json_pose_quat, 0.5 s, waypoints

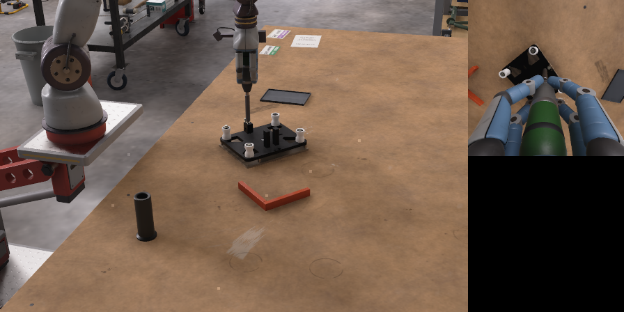R 706 247 196, 0 0 -100, -23 97 0, 5, tips 21 -11 145, 18 10 145, -18 4 145, -18 -7 146. Base. Camera 1272 -1524 928, -29 84 -46, 95 31 -4
{"arm": {"position": [0.706, 0.247, 0.196], "rotation": [0.000, -0.116, 0.993, 0.000], "gripper": 0.005, "thumb": [0.021, -0.011, 0.145], "index": [0.018, 0.010, 0.145], "middle": [-0.018, 0.004, 0.145], "ring": [-0.018, -0.007, 0.146]}, "base": [0.000, 0.000, 0.000]}

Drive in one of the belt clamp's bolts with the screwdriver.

{"arm": {"position": [0.706, 0.247, 0.197], "rotation": [-0.002, -0.116, 0.993, 0.000], "gripper": 0.000, "thumb": [0.019, 0.011, 0.132], "index": [0.018, -0.023, 0.124], "middle": [-0.018, -0.028, 0.122], "ring": [-0.018, 0.025, 0.124]}}
